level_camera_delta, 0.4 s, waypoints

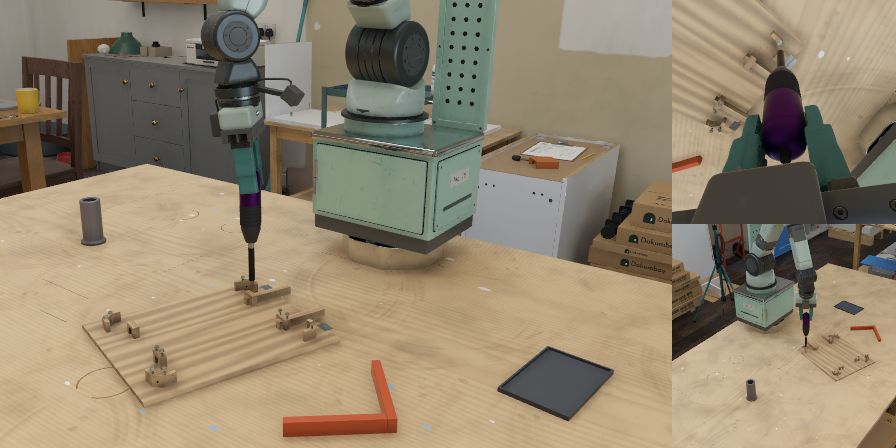R -128 289 1036, 12 99 0, 7 -1 100, 34. Camera 485, 1 33 95, 100 -2 0

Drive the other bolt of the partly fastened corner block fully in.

R500503500499500501466
